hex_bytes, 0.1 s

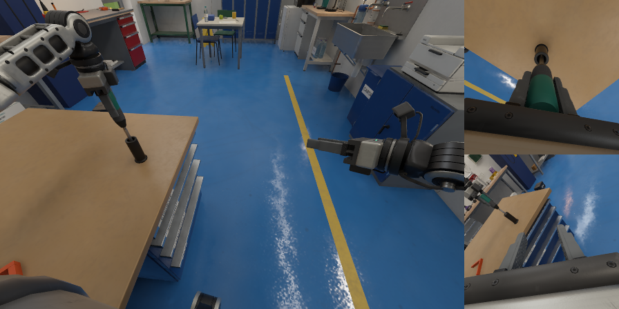R 208 277 316, -67 34 65, 73 40 55, 50. L -366 284 481, 0 100 0, -34 0 94, 34. Base. Head 14 45. Camera 507, 0 71 71, 100 0 0

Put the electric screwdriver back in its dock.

8008008008008008008AE80280888A800800800FFD800800800800800
